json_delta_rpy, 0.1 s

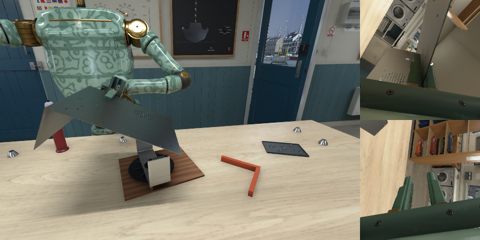R 559 -165 541, 67 58 -46, 35 29 89, 26. L 478 164 249, 100 0 -1, 1 45 89, 1. Base. Camera 1002 308 364, -93 13 -35, 15 99 -1

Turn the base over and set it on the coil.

{"left": {"position": {"x": -4.1, "y": 6.5, "z": -10.2}, "rotation": {"roll": 3.4, "pitch": 0.2, "yaw": 2.1}, "grip": 0.00}}
